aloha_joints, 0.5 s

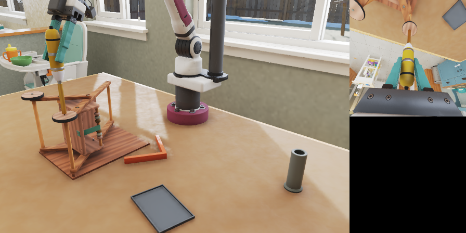R joints -3 23 73 -9 64 -33, 547 53 1106, 49 13 -86, -26 96 0, 31. Camera 865 758 1261, -66 -64 -40, -69 72 0
[-0.047, 0.405, 1.269, -0.161, 1.109, -0.570, 0.39]

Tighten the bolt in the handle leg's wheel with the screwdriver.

[-0.046, 0.412, 1.276, -0.158, 1.097, -0.568, 0.01]
